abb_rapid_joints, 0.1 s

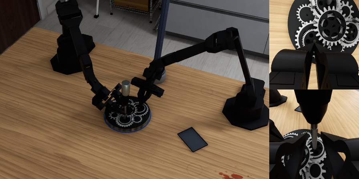R joints 48 21 108 91 29 68, 346 -5 88, 10 83 -54, 99 -12 -1, 30. L joints 76 22 99 -26 47 -90, 241 24 43, 37 -16 -92, -5 -99 15, 0. Camera 1323 502 1231, -66 -31 -68, -41 91 -1
T_ROB_R: MoveAbsJ [47.8,21.1,107.7,90.8,29.3,68.5], vmax, fine, tool0;
T_ROB_R: g_MoveTo 29.8;
T_ROB_L: MoveAbsJ [75.5,22.2,98.6,-25.7,46.9,-90.1], vmax, fine, tool0;
T_ROB_L: g_MoveTo 0.0;

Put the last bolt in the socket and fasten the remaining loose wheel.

T_ROB_R: MoveAbsJ [50.9,19.2,110.8,101.6,20.5,63.8], vmax, fine, tool0;
T_ROB_R: g_MoveTo 2.0;
T_ROB_L: g_MoveTo 0.1;
